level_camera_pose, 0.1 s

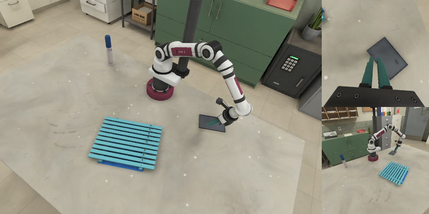R 342 842 639, -27 90 33, 78 1 62, 11. Camera 902, 7 75 65, 100 -9 0
R585710410473590533578501562011

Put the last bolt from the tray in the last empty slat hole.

R595711415455584531557500582011
